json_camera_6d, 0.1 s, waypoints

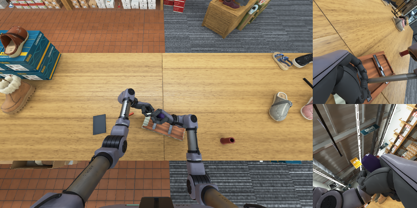R -34 95 597, -83 42 -36, -39 -91 -16, 0, tips 35 64 102, 21 39 66, 5 38 66, -11 34 62, -26 31 59. L -37 86 808, 49 87 3, -63 38 -68, 0, tips 15 -40 108, 21 -50 109, 5 -44 66, -12 -42 58, -27 -39 53. Base. Head 0 69. Camera 1645, 0 -36 -93
{"right": {"position": [-0.034, 0.095, 0.597], "rotation": [0.394, -0.005, -0.919, -0.388, -0.908, -0.161], "gripper": 0.000, "thumb": [0.035, 0.064, 0.102], "index": [0.021, 0.039, 0.066], "middle": [0.005, 0.038, 0.066], "ring": [-0.011, 0.034, 0.062], "little": [-0.026, 0.031, 0.059]}, "left": {"position": [-0.037, 0.086, 0.808], "rotation": [0.606, -0.309, -0.733, -0.630, 0.376, -0.679], "gripper": 0.000, "thumb": [0.015, -0.040, 0.108], "index": [0.021, -0.050, 0.109], "middle": [0.005, -0.044, 0.066], "ring": [-0.012, -0.042, 0.058], "little": [-0.027, -0.039, 0.053]}, "base": [0.000, 0.000, 0.000], "head": [0.000, 1.200]}

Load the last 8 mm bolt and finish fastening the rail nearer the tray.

{"right": {"position": [-0.034, 0.096, 0.597], "rotation": [0.389, -0.009, -0.921, -0.388, -0.909, -0.155], "gripper": 0.000, "thumb": [0.035, 0.065, 0.102], "index": [0.019, 0.046, 0.058], "middle": [0.008, 0.047, 0.058], "ring": [-0.008, 0.043, 0.054], "little": [-0.025, 0.041, 0.047]}, "left": {"position": [-0.039, 0.087, 0.812], "rotation": [0.606, -0.311, -0.733, -0.627, 0.381, -0.680], "gripper": 0.000, "thumb": [0.016, -0.042, 0.106], "index": [0.021, -0.048, 0.107], "middle": [0.005, -0.044, 0.066], "ring": [-0.011, -0.042, 0.058], "little": [-0.027, -0.039, 0.053]}, "base": [0.000, 0.000, 0.000], "head": [0.004, 1.200]}
